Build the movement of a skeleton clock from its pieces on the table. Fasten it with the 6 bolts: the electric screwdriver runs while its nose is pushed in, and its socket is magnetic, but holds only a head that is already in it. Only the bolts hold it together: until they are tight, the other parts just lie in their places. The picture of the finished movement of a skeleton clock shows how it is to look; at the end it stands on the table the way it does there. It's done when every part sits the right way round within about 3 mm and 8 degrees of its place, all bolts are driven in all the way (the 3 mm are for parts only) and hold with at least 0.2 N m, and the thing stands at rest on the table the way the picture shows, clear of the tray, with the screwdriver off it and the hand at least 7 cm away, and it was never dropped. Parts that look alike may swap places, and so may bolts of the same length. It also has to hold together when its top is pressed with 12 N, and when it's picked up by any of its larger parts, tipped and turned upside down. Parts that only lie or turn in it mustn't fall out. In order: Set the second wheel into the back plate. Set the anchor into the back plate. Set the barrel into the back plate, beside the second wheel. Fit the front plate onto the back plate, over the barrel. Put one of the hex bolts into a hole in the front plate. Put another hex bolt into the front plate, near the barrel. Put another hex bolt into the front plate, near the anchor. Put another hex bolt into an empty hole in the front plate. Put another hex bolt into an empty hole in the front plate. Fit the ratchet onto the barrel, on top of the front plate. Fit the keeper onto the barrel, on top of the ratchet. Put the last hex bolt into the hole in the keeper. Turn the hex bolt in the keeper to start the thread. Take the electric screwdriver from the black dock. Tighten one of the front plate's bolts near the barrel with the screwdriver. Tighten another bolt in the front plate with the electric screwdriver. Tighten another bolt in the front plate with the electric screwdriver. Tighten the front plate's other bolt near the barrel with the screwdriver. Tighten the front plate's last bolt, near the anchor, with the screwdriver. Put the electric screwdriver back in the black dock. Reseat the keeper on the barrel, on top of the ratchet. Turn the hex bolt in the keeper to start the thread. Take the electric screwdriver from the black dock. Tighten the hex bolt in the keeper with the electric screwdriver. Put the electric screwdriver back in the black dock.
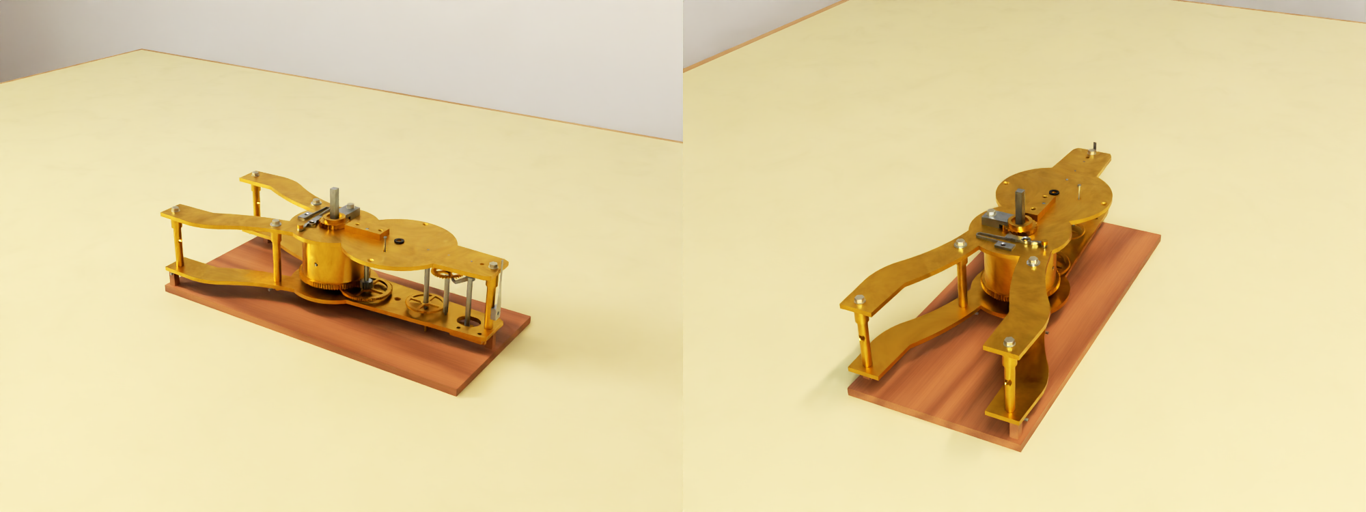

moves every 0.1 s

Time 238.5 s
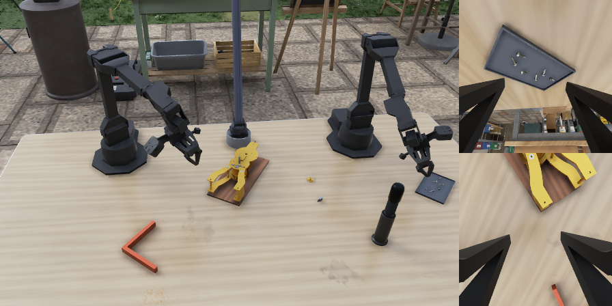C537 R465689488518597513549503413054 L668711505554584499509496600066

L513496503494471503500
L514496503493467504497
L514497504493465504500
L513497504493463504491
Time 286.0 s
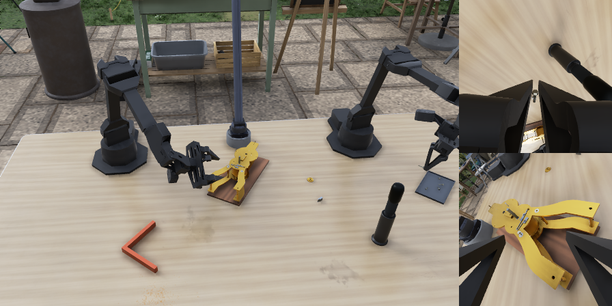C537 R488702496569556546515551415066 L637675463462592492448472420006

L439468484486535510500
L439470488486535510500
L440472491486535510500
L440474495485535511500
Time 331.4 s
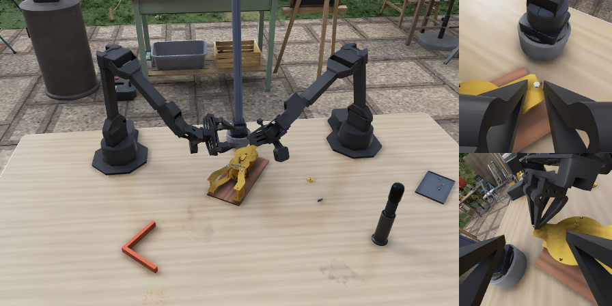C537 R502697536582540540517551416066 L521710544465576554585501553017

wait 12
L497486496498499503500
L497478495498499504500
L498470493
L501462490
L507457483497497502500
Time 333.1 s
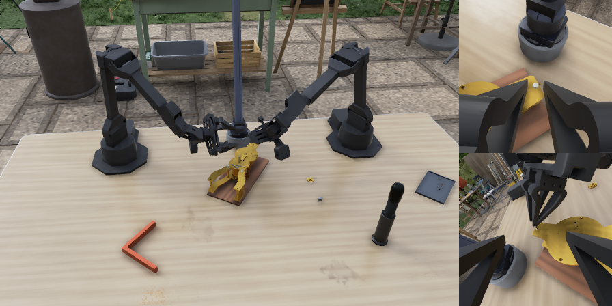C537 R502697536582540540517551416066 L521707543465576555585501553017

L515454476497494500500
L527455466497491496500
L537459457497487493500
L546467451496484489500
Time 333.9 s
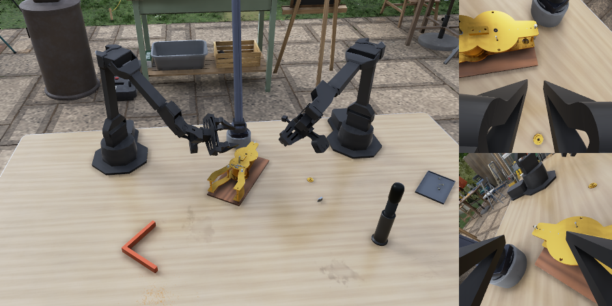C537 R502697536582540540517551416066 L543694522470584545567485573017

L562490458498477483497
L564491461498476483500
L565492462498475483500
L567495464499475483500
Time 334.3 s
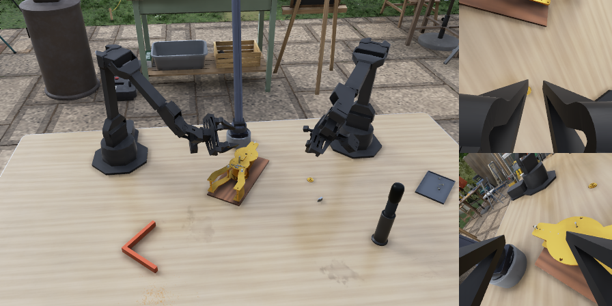C537 R502697536582540540517551416066 L563693509477590538542474587016

L568499466501474482500
L570499469501473482500
L571499472502473481500
L572499475502473481503
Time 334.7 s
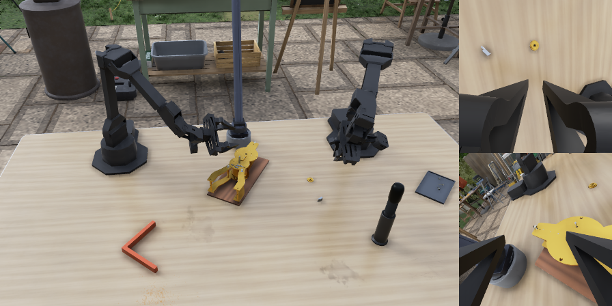C537 R502697536582540540517551416066 L587695498487593535504465594016

L572500478502472481500
L573500481502472481496
L574501483503472481500
L575501486503472480500
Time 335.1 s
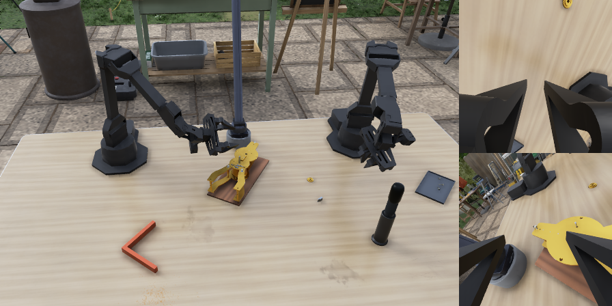C537 R502697536582540540517551416066 L610696493496593537469464588019

L575501489504472480504
L575501493504472480500
L576501496504472481500
L576503500505472481500
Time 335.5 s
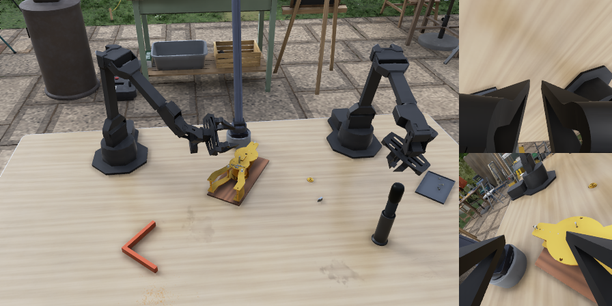C537 R502697536582540540517551416066 L633698491504590543437469571013

L576504502505472480500
L575507505505472480500
L574509507505473480500
L572514510506474481500
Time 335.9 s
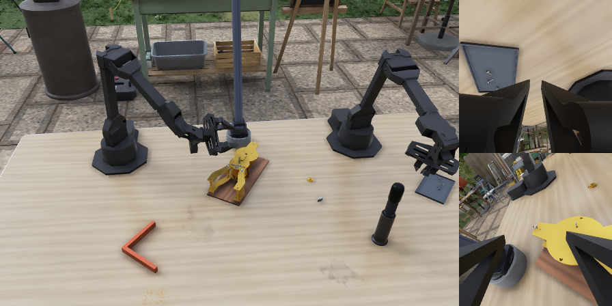C537 R502697536582540540517551416066 L656702493508586551413481546013

L569520511506475482500
L561526511505479484500
L552531509504483486500
L538535506503489490500
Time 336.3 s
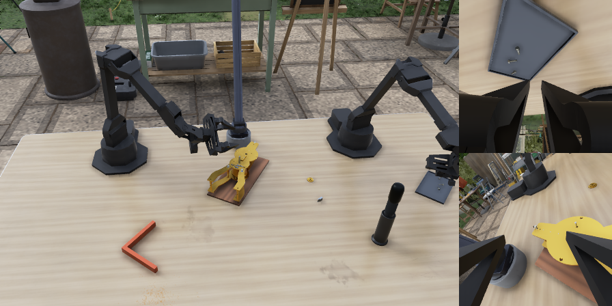C537 R502697536582540540517551416066 L675711497509580560403494522013

L524536504502493494500
L513530501
L507522500
L504512500
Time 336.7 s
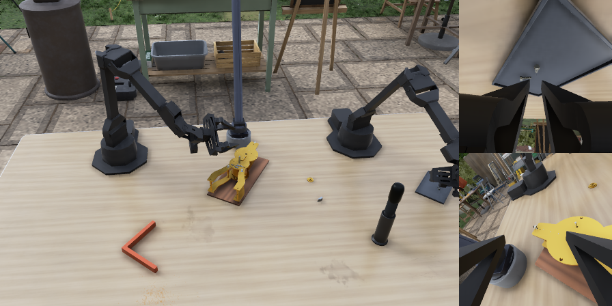C537 R502697536582540540517551416066 L681722498509578562401498516013

hold
hold
hold
hold
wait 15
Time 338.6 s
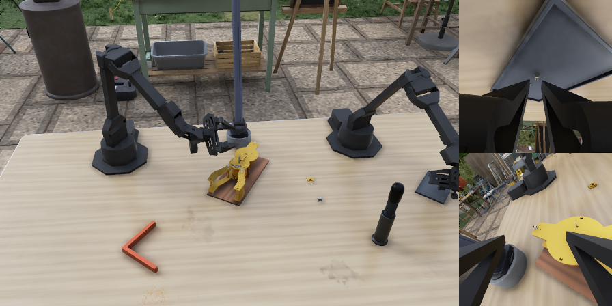C537 R502697536582540540517551416066 L681724498509578562401498516013

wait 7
L502498500
L502500499
L501502497
L500503497
L501502496
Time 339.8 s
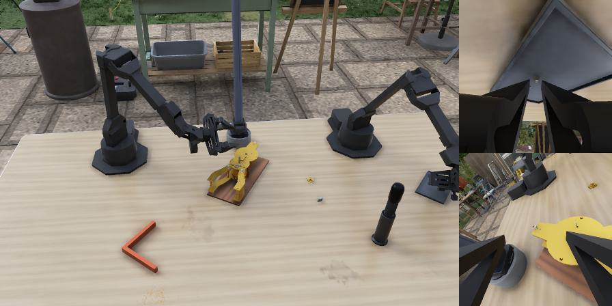C537 R502697536582540540517551416066 L681725498508578563401498516013

L501501496
L501501496
L501500495
hold
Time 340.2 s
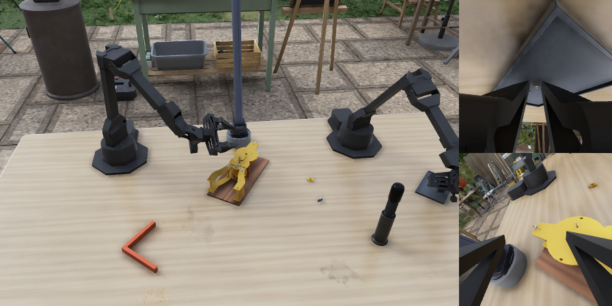C537 R502697536582540540517551416066 L681726498508577563401498516013

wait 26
L502495496498500498500
L502491496497500498500
L503490496
L503489496497500498488
hold
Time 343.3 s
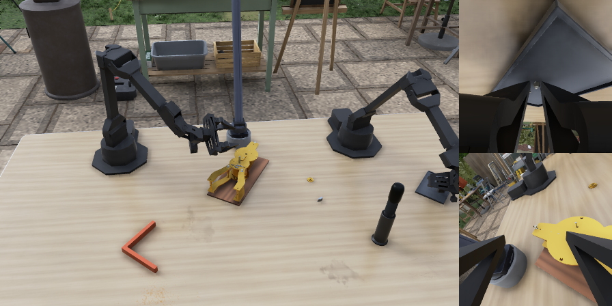C537 R502697536582540540517551416066 L681726498508577563401498516007

hold
hold
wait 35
R502490503499497497500 L503486495
R502489508498494497500 L504481494496500498500
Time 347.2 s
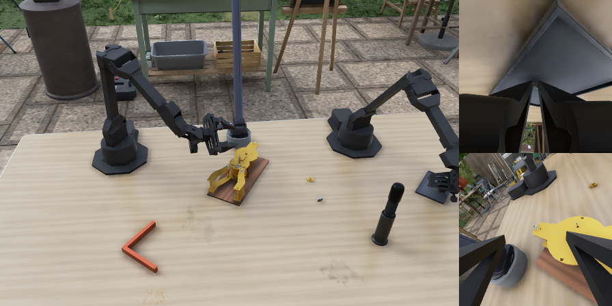C537 R502697536582540541517551416066 L681726498508577563401498516006

R501490516496489498500 L503474493
R500491523495484499500 L503466492495501498500
R496493532492478500500 L499457491495502498500
R491496537490473501500 L494448489494503499500
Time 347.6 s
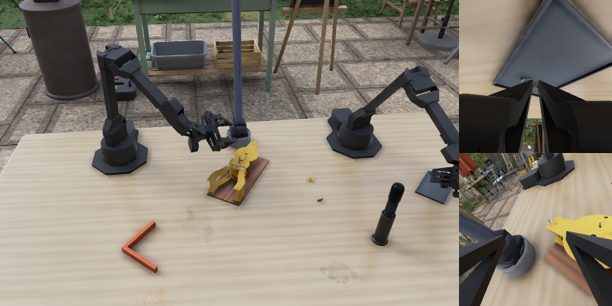C537 R500697543573543552531546417066 L681720498509578562401498516006

R486500539488469502500 L485440486492504500500
R482503537486467503500 L476434481490506501500
R479506533485467504500 L467432478488509502500
R476509527483467506500 L461433476487511503500
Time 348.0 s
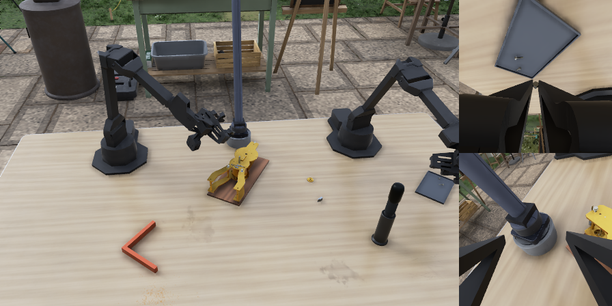C537 R494699554550555567557538427066 L673704494510582557402497522006

R474512520482468507500 L454436475485513504500
R473513513481469508500 L450440475484514505500
R472514506481469508500 L446444475484516506500
R473514500480470509500 L444448475484517507500
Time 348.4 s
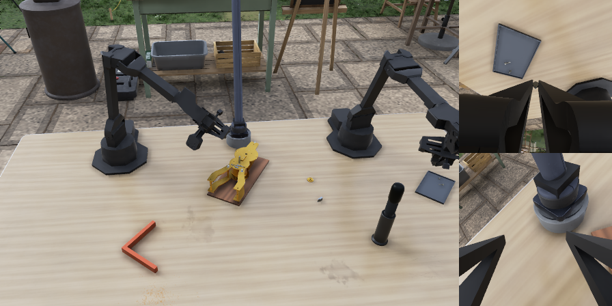C537 R484705559520572566576532443066 L658689487512589544407494537006

R474514493478471509500 L441452476483518508500
R475513487477472509500 L439455477483519509500
R478512481476473510500 L436458478483519510500
R481510475475474510500 L434460478483520510500
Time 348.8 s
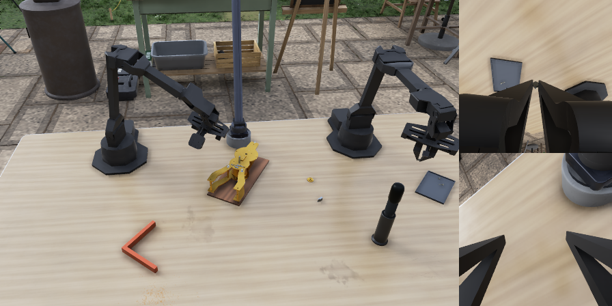C537 R476711556495586551586530458066 L642680480510594531415491553006

R484508470474475510500 L432463480483521511500
R487505466473476509500 L431465481483521511500
R492502463472477509500 L429471482485521512500
R496498461471478508500 L428477483487520512500
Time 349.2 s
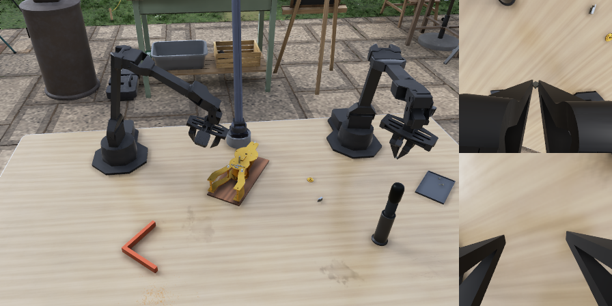C537 R469714544471594517591532475066 L618672473503599516432490573006

R501494459470479508500 L427480485488520512500
R506490458470479507500 L426482487488521512500
R511487458469480506500 L425484489488521513500
R516483459468480505500 L424484491489520513500
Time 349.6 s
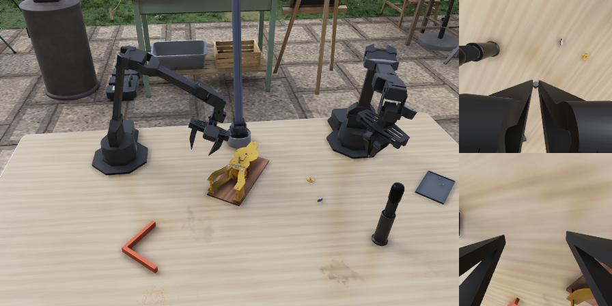C537 R469713533463592484593535484066 L598669470494600507448491585006

R521479460467481504500 L424485493489519513500
R525475463467481502500 L423487495490519513500
R529471467468482501500 L422489498491518514500
R531468472469483500500 L422491501491518514500
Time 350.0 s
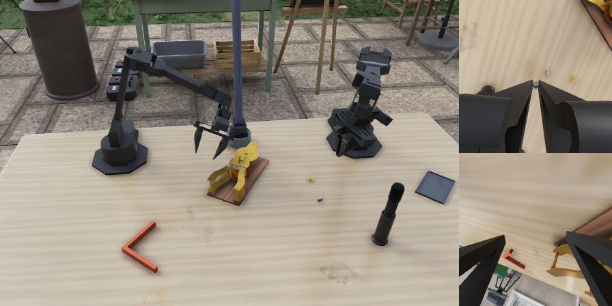C537 R475707519467575443593536492066 L572667468480598500469493595006

R532468478471484499500 L423492503492518514500
R530470484475486498500 L423493505492517514500
R526475490480489497500 L424495507493517514500
R520479494486492497500 L424496509493516514500
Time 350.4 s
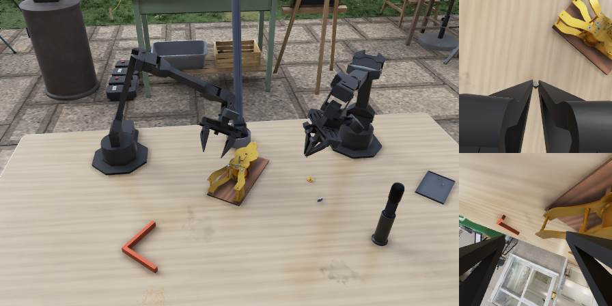C537 R483700514476557421594535497066 L549668470467594500488496599006

R514484497491495497500 L424498512494515514500
R510488498 L425499514494515514500
L425501517495514514500
L426504520495514514500
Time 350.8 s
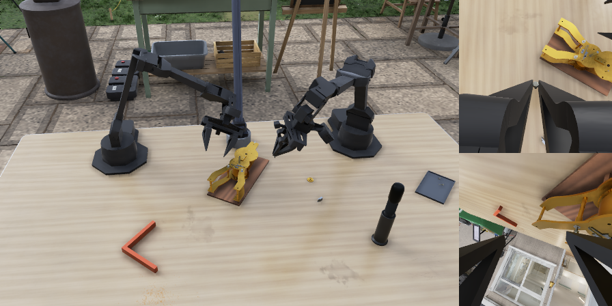C537 R485699513479553418594534498066 L527672474455589502503499600006

L427506522496513514500
R504493501 L428509523496513514500
L430511524497512514500
L433514524497511513500
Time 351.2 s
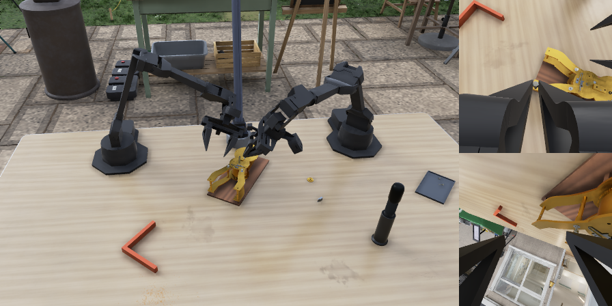C537 R485699513479553418594534498066 L508678480446584506515502599006

L436518525497510513500
L439523526498510512500
L446530525498508511500
L454537523499507509500
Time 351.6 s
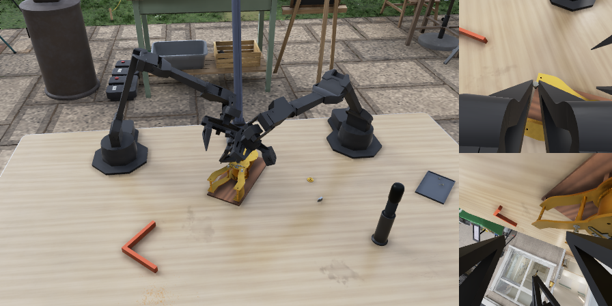C537 R485699513479553418594534498066 L488690488438578512526505597006

L466538518499505507500
L478538512500503505500
L487529507
L493519503
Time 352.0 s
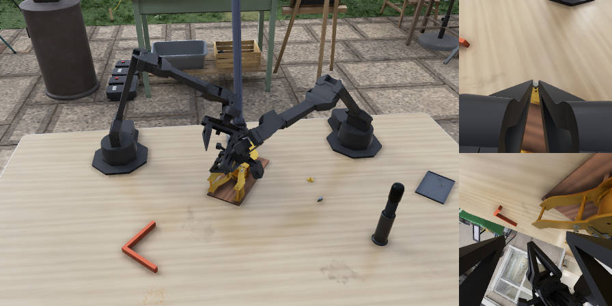C537 R485699513479553418594534498066 L481704492436575514529506596006

L496508502
hold
hold
hold
hold
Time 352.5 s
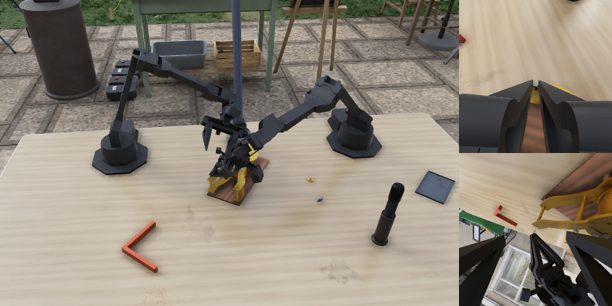C537 R485699513479553418594534498066 L481707492436575514528506596006

hold
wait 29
L496491501
L496492501
L495493501
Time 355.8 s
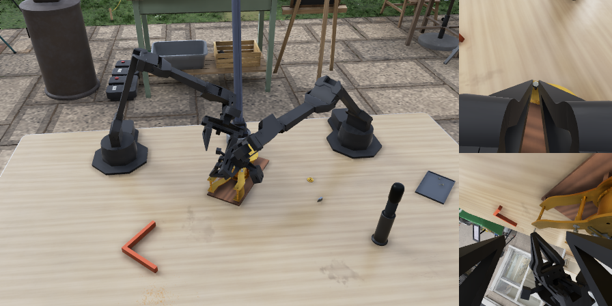C537 R485699513479553418594534498066 L481708492436575515528505596006

hold
L494491501
L495490500
L495490500
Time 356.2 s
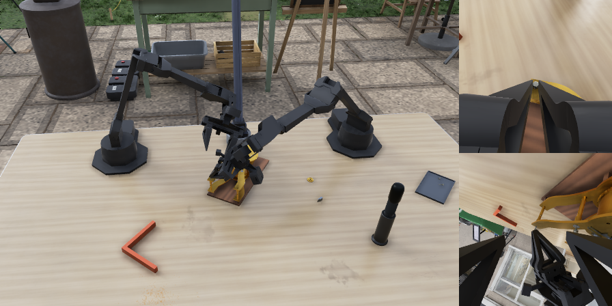C537 R485699513479553418594534498066 L481709492436576515528505596006

hold
L495489500
hold
hold
L495488500
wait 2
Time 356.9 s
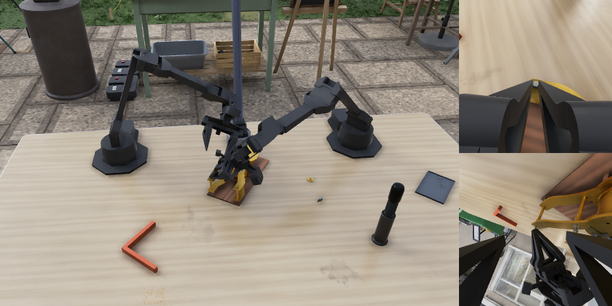C537 R485699513479553418594534498066 L481710492436576515528505596006

hold
hold
hold
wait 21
L495487500498501503514
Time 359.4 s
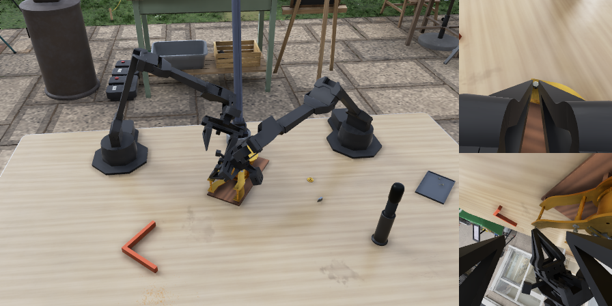C537 R485699513479553418594534498066 L481710492436576515528505596006

L495487500498501503511
hold
hold
hold
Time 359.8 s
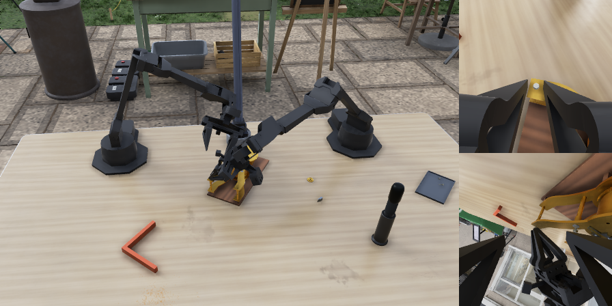C537 R485699513479553418594534498066 L481710492436576515529505596017

hold
hold
hold
hold
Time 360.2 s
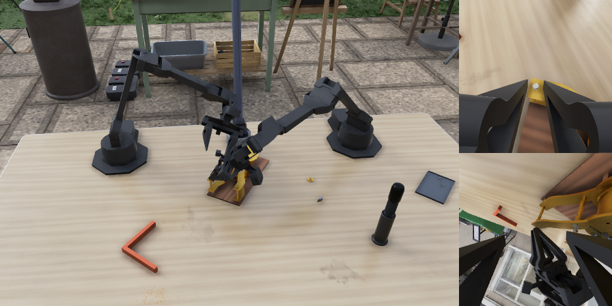C537 R485699513479553418594534498066 L481710492436576515529505596017

hold
hold
hold
hold
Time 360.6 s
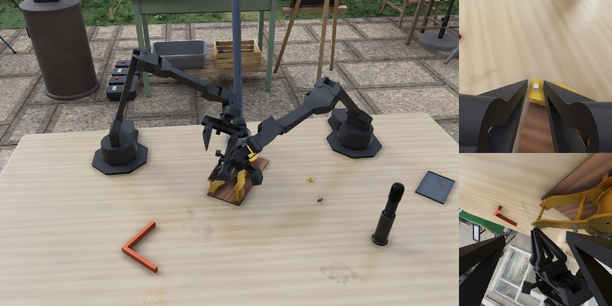C537 R485699513479553418594534498066 L481710492436576515529505596017

hold
hold
hold
hold
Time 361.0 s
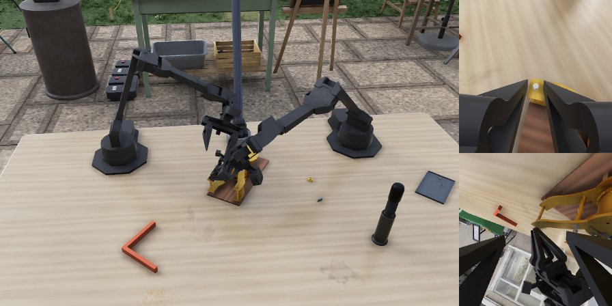C537 R485699513479553418594534498066 L481710492436576515529505596017

hold
hold
hold
hold
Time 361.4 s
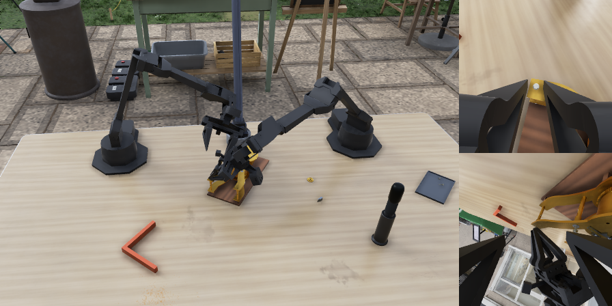C537 R485699513479553418594534498066 L481710492436576515529505596017

hold
hold
hold
hold
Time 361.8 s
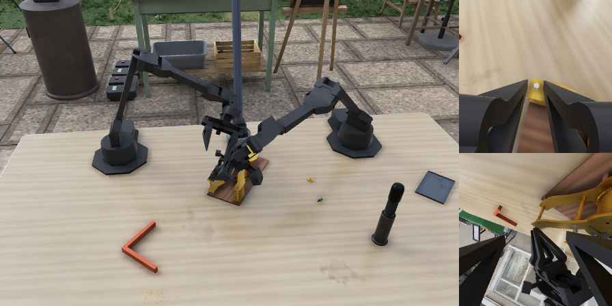C537 R485699513479553418594534498066 L481710492436576515529505596017

hold
hold
hold
hold
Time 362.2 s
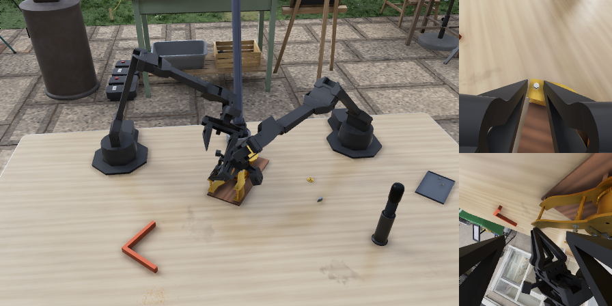C537 R485699513479553418594534498066 L481710492436576515529505596017

hold
hold
hold
hold
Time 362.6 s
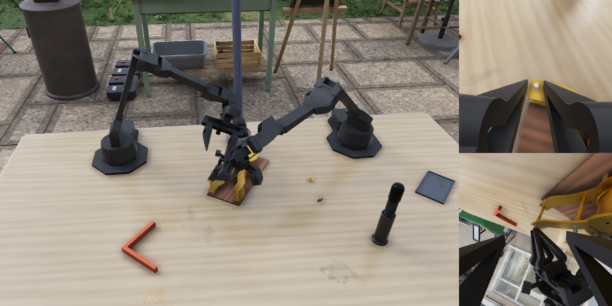C537 R485699513479553418594534498066 L481710492436576515529505596017

hold
hold
hold
hold
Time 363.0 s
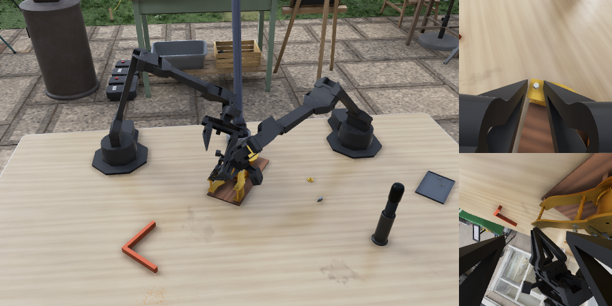C537 R485699513479553418594534498066 L481710492436576515529505596017

hold
hold
hold
hold
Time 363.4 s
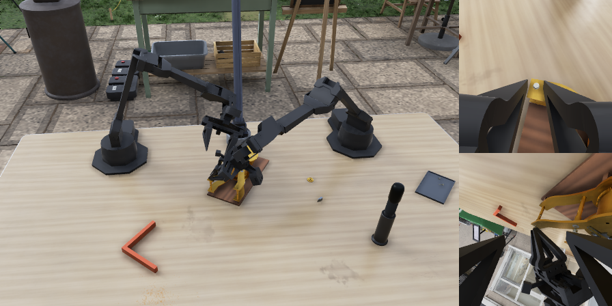C537 R485699513479553418594534498066 L481710492436576515529505596017

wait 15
L496479499498500503500
L498467496497499505500
L501457495
L503449494
L510443491497497505500
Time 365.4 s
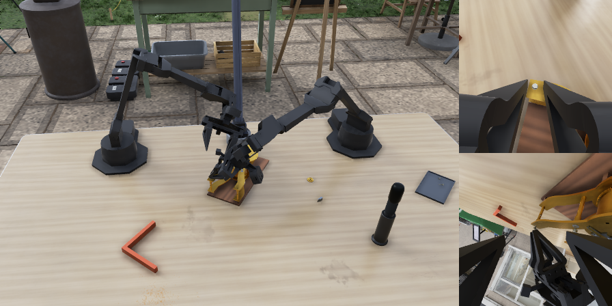C537 R485699513479553418594534498066 L481708492437576515529505596017

L519441485498495503500
L531440479499492502500
L542442473501489500500
L551444468501486499500
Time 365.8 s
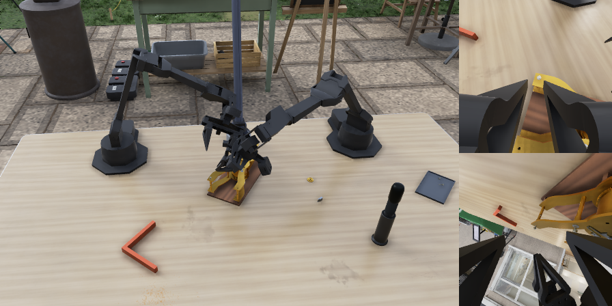C537 R485699513479553418594534498066 L488697488437576513523503597017

L556447465502483499500
L560450466502482498500
L562454468503481498500
L565457471503480498500
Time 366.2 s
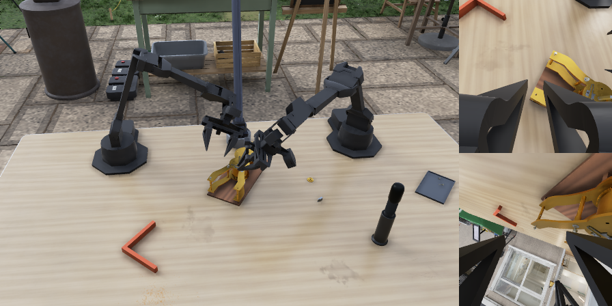C537 R485699513479553418594534498066 L504689479439579507507497600017

L566461473504480498500
L568464476504479498500
L569467478504478497500
L570470480504477497503
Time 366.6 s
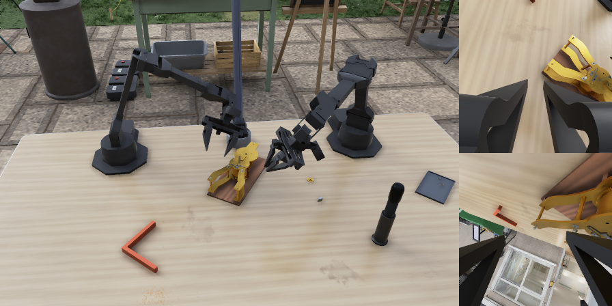C537 R485699513479553418594534498066 L527682470443582499482489598017

L571473482504477497500
L572475485505476497500
L574477487505475497496
L575479489505474498500
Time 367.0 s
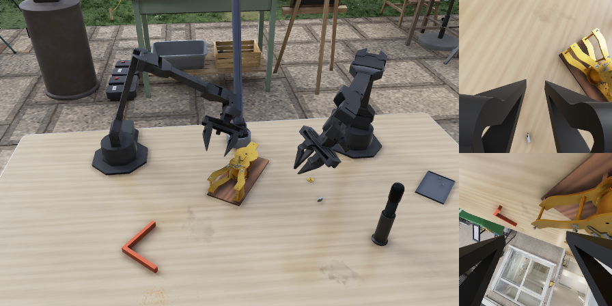C537 R485699513479553418594534498066 L549679464450586492457483588019

L575481492505474498500
L575483495505473497500
L574485498505472497500
L573488502505472497500
